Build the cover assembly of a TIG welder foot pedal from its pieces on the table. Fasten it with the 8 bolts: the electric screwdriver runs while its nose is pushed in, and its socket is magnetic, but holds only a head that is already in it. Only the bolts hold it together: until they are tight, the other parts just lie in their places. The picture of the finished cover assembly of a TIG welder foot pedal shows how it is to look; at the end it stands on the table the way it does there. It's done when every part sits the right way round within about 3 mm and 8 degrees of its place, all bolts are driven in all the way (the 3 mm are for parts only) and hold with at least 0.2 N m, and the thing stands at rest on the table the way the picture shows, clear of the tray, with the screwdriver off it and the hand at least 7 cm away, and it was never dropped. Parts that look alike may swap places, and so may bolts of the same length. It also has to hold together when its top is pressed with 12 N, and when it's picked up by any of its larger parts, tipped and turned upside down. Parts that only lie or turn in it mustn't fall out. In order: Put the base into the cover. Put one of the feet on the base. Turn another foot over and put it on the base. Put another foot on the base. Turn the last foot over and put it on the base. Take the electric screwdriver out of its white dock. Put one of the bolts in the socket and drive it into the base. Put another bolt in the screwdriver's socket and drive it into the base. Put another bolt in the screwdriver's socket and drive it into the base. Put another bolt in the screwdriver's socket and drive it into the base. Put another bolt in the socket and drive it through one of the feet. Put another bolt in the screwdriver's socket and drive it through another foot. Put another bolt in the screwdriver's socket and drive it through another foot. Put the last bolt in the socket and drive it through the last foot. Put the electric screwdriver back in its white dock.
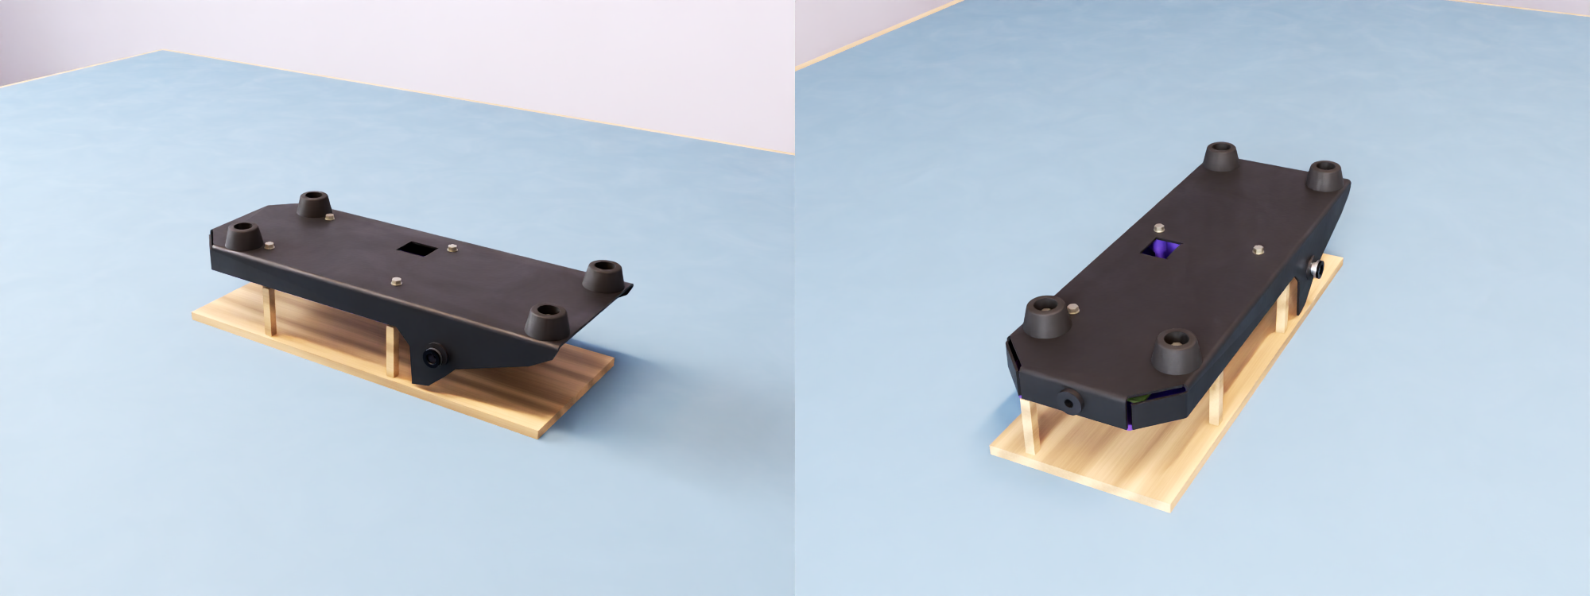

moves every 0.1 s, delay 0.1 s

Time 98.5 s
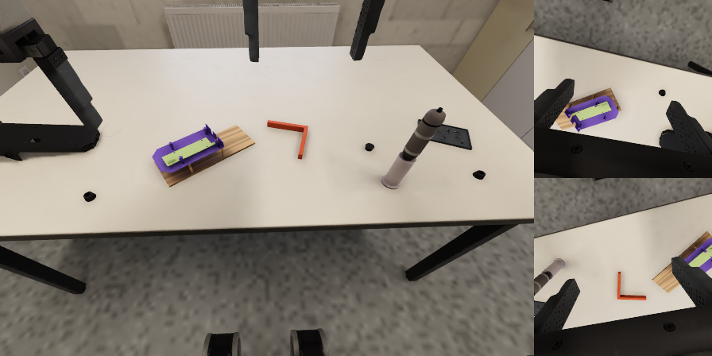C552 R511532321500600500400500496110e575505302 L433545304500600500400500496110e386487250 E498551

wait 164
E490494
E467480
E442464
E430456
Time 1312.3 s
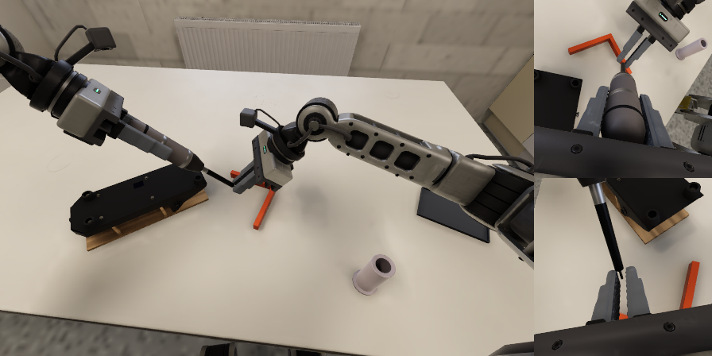C550 R483598324433574493489499599009e584568296 L458567320564576508542474413035e382549262 E494550

hold
hold
hold
hold
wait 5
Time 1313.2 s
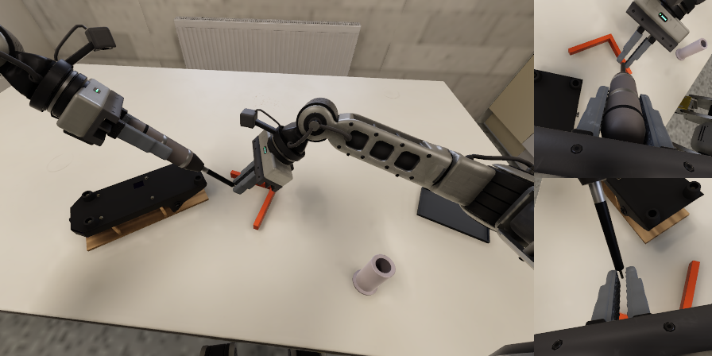C550 R484598324433574493489499599009e584568295 L458567320564576508542474413035e382549262 E494550

hold
hold
hold
hold
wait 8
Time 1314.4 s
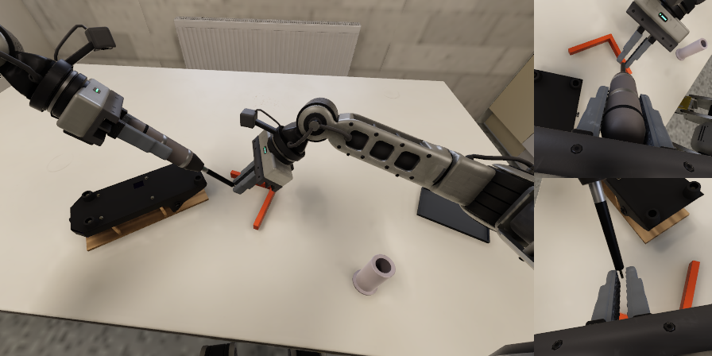C550 R484598324433574493489499599009e584568295 L458567320564576508542474413035e382549262 E494550

hold
hold
hold
hold
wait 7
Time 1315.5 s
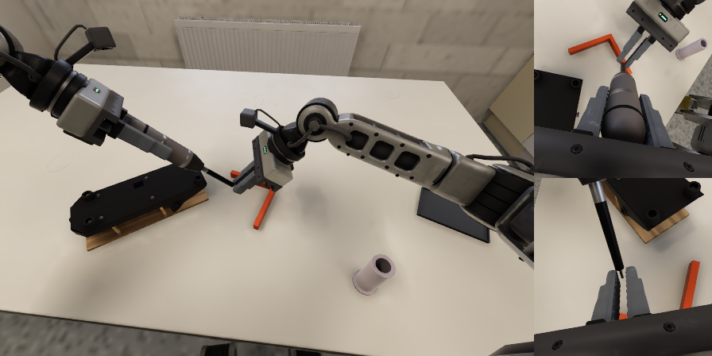C550 R484598324433574493489499599009e584568295 L458567320564576508542474413035e382549262 E494550

hold
hold
hold
hold
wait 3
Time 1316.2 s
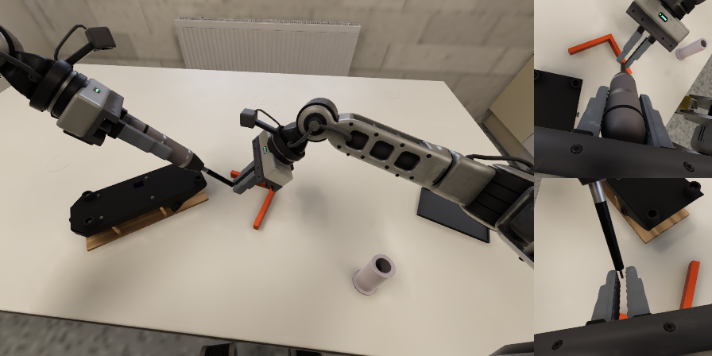C550 R484598324433574493489499599009e584568295 L458567320564576508542474413035e382549262 E494550

hold
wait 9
L497497500
L495494499
L492490499
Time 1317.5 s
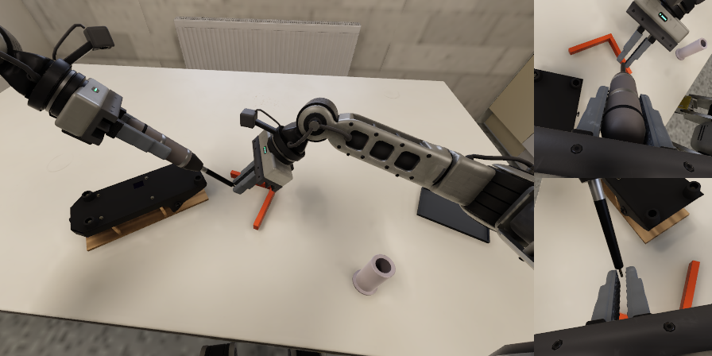C550 R484598324433574493489499599009e584568295 L457566320564576508542474413035e381549261 E494550

L491487498
L491483500499500503500
L493480503499500508500
L496478508499500514500
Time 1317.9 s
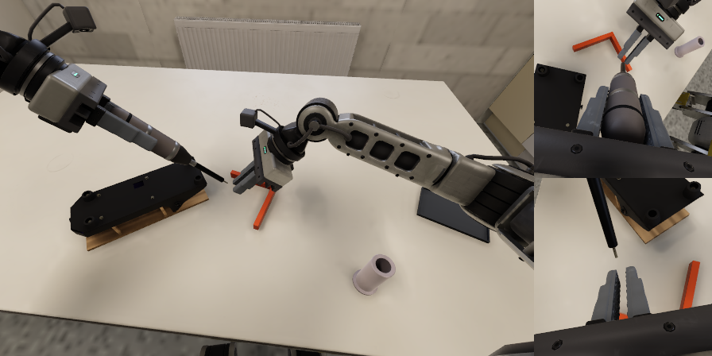C550 R484598324433574493489499599009e584568296 L453559321558581507544476413035e381545263 E494550

L499480513498500519500
L501485518498500521500
L503491521498500522500e528473536
L506498521498500522500e528468531
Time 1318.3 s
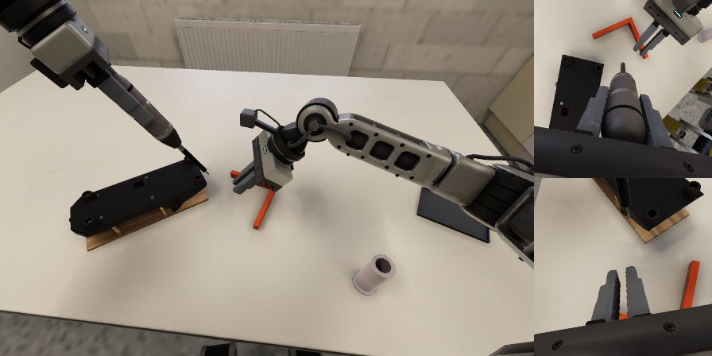C550 R484598324433574493489499599009e584568295 L454554328533594504549487414035e391535279 E494550

L509504519498500522500e529466526
Re500502500 L510510515498500519500e526472520
L511513510499500515500e523480515
L507514505499500509500
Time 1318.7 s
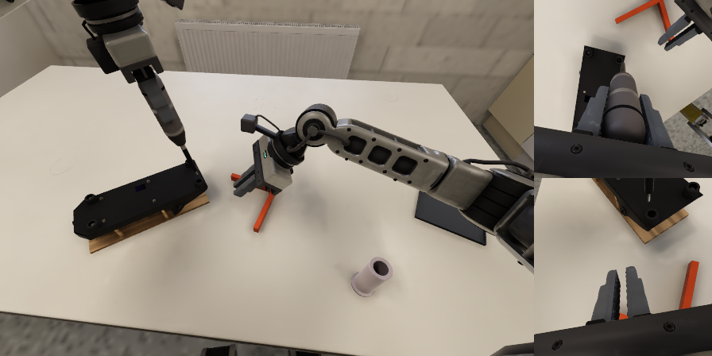C550 R484599324433574493489499599009e584569295 L458558334505600501551498414035e403524288 E494550

L504510502
L501507500
L500503500
hold
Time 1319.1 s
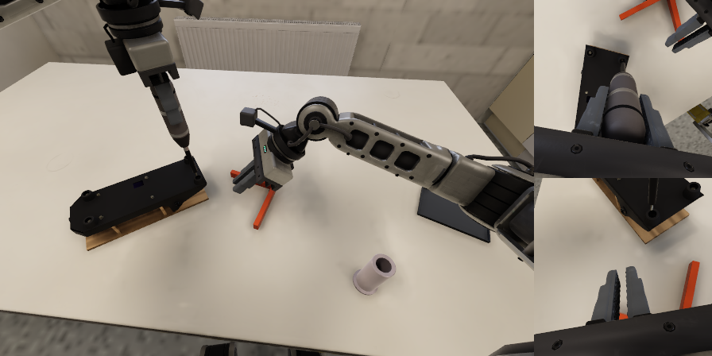C550 R484598324433574493489499599009e584568295 L459561335502600501551500414035e404524289 E494550

hold
hold
hold
hold
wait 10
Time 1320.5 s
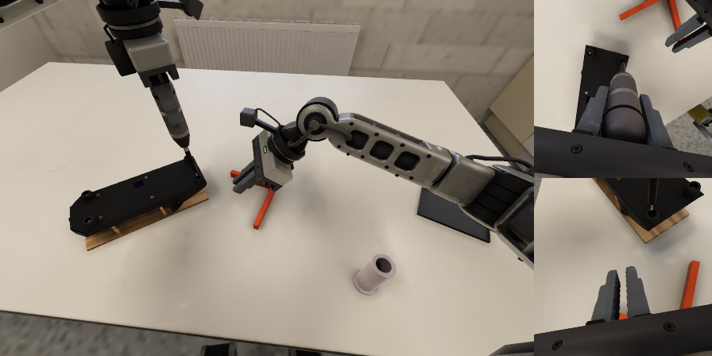C550 R484598324433574493489499599009e584568295 L459561335502600501551499414035e404524289 E494550

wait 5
L500499500500500501500
hold
hold
hold
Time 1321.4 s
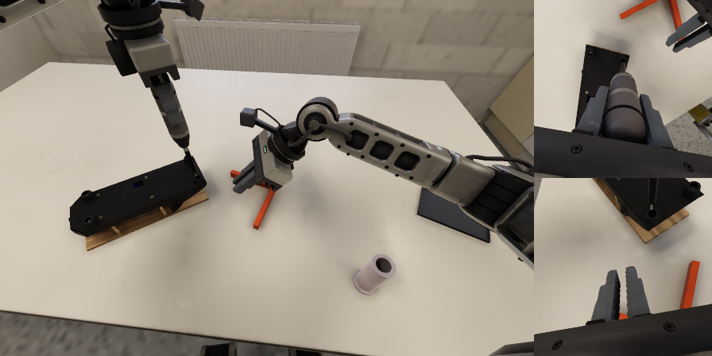C550 R484598324433574493489499599009e584568295 L459561335502600501551500414035e404524289 E494550

hold
hold
hold
hold
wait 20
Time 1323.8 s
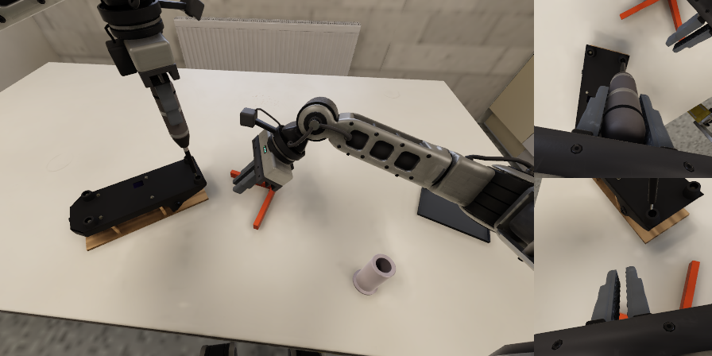C550 R484598324433574493489499599009e584568295 L459561335502600501551500414035e404524289 E494550

hold
hold
hold
hold
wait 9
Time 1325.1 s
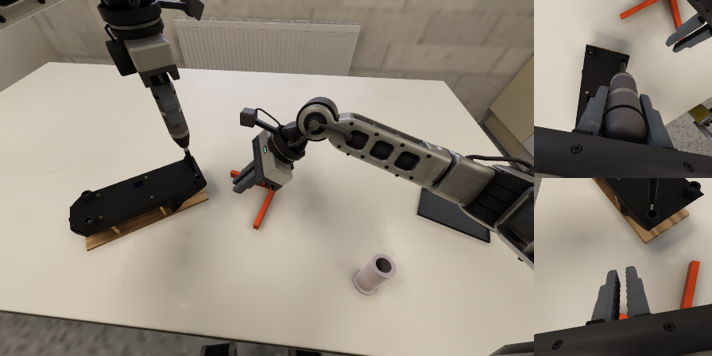C550 R484598324433574493489499599009e584568295 L459561335502600501551500414035e404524289 E494550

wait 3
L501500500
L501504501
L501507501
L501508501
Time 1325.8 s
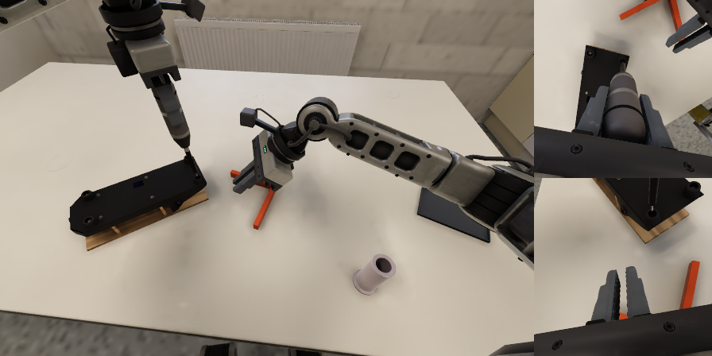C550 R484598324433574493489499599009e584568295 L459562335502600501551500414035e404525289 E494550

L501506500
L500503500
L500501500
L500501500
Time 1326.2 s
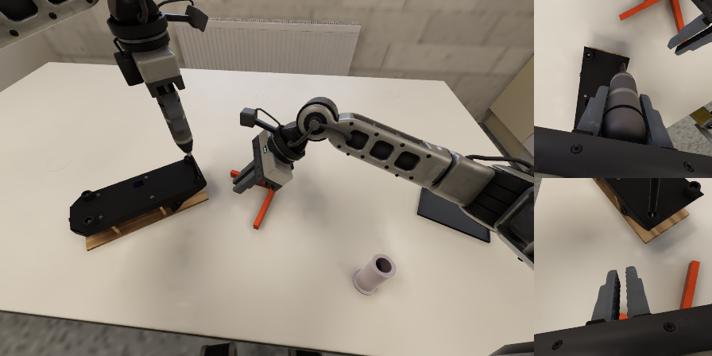C550 R484598324433574493489499599009e584568295 L459565335502600501551500414035e404526289 E494550

L500502500
hold
L500501500
L500501499
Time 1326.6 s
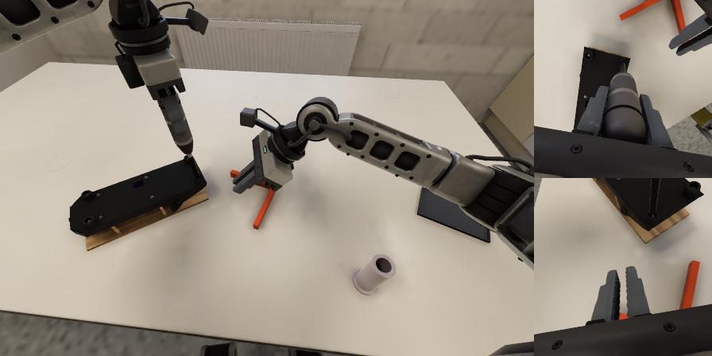C550 R484598324433574493489499599009e584568295 L459566335502600501551500414035e404526289 E494550

L500501499
L500500500
hold
hold
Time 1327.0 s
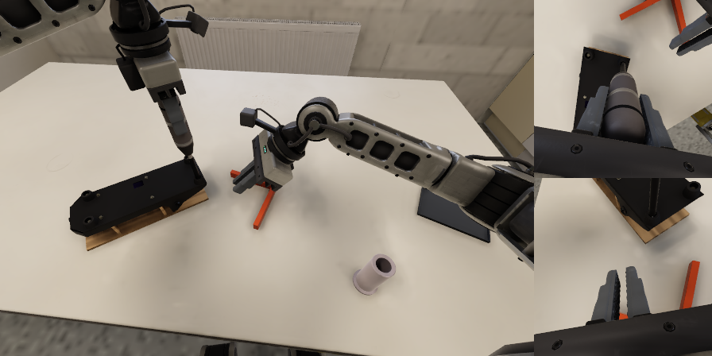C550 R484598324433574493489499599009e584568295 L459567335501600501551500414035e404527289 E494550

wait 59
L500500500
L500501500
hold
L500501500
L500501501
hold
L501500501
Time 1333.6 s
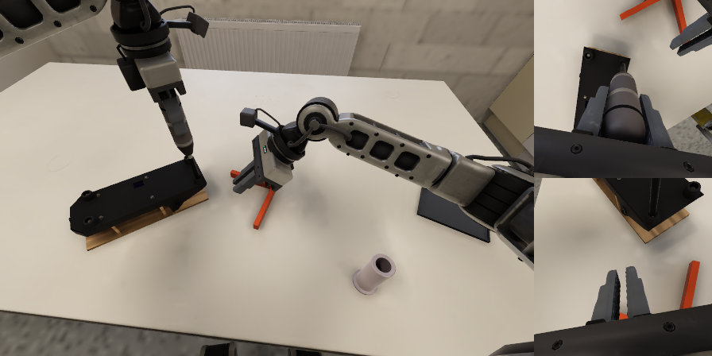C550 R484598324433574493489499599009e584568296 L459567336501600500551500414035e404527290 E494550

L501500500
hold
L501500499
L500500499
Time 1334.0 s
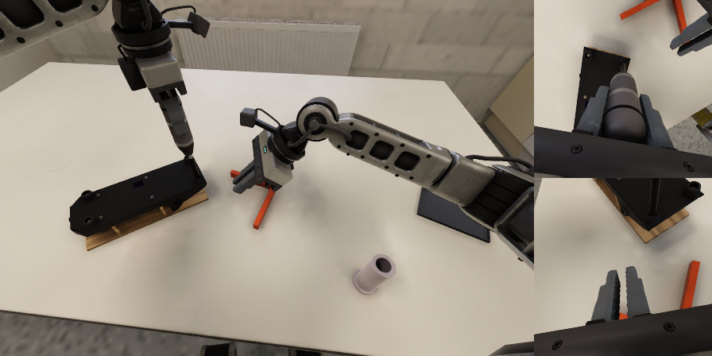C550 R484598324433574493489499599009e584568295 L459567335501600501551500414035e405526290 E494550

L500499499
hold
L500500500
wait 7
Le501510501
